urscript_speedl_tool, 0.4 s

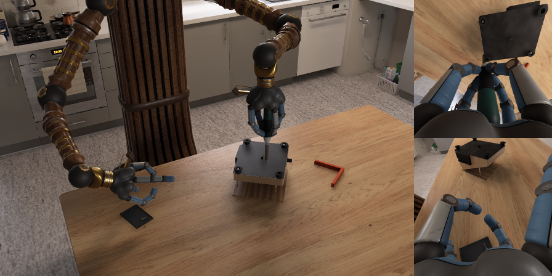R -223 927 1219, 82 45 36, -4 68 -74, 16, tips 0 -18 163, 146 0 158, 0 18 163, -146 0 158. L 182 746 1283, 3 100 -1, -38 3 92, 23, tips 0 22 178, 15 -4 177, -7 -21 177, -28 7 177. Base. Camera 1832, -2 51 86, 100 4 0

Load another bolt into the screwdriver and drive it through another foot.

speedl(in_tool([-0.020, 0.019, -0.008, -0.38, -0.17, 0.58]), a=5) # right
rq_move(235) # right
set_thumb([0.000, 0.000, 0.000]) # right
set_index([0.000, 0.000, 0.000]) # right
set_middle([0.000, 0.000, 0.000]) # right
set_ring([0.000, 0.000, 0.000]) # right
speedl(in_tool([-0.105, -0.048, 0.042, -0.05, 0.00, -0.10]), a=5) # left
rq_move(244) # left
set_thumb([0.000, 0.000, 0.000]) # left
set_index([0.000, 0.000, 0.000]) # left
set_middle([0.000, 0.000, 0.000]) # left
set_ring([0.000, 0.000, 0.000]) # left
set_base([0.000, 0.000, 0.000])
